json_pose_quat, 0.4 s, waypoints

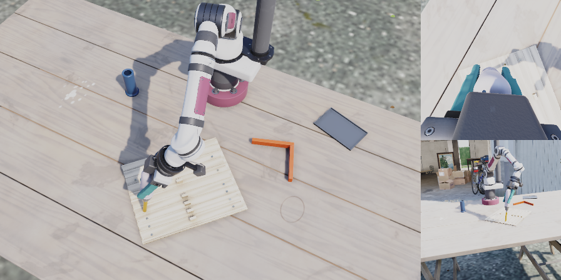R 515 21 158, 21 -46 -86, -92 -40 -1, 36. Camera 862 392 1091, -49 -25 -83, -46 89 0
{"arm": {"position": [0.515, 0.021, 0.158], "rotation": [0.140, 0.806, -0.531, 0.223], "gripper": 0.036}}

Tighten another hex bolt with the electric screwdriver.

{"arm": {"position": [0.504, 0.048, 0.154], "rotation": [0.186, 0.783, -0.519, 0.290], "gripper": 0.026}}
